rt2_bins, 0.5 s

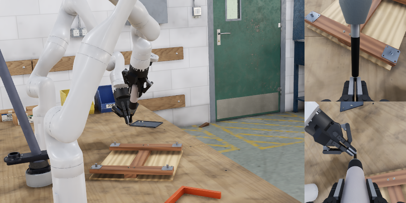R 412 133 266, 1 58 -82, 68 -60 -42, 32. L 412 269 115, 0 -64 -77, -100 0 0, 2. Camera -75 -1509 584, 31 93 -21, 94 -33 -5

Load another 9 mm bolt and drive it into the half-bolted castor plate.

0 128 128 128 128 132 123 255 128 128 128 128 128 128 255
